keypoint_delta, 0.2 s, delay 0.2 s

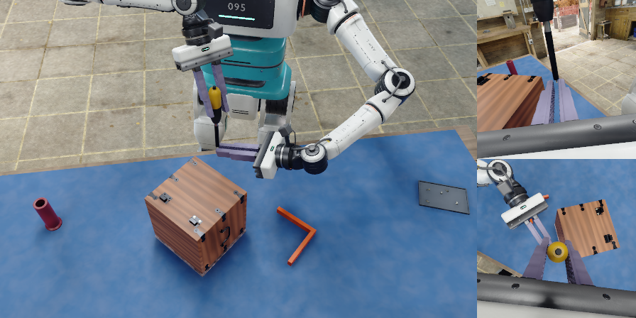R -48 718 739, 22 89 -40, -88 0 -47, 30. L -40 877 743, -90 27 33, 35 0 94, 9. Base. Camera 1091, 0 78 63, 100 -1 0

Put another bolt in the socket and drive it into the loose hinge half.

R499489497472501486524501514 L510504496501499505498499496 B500500500
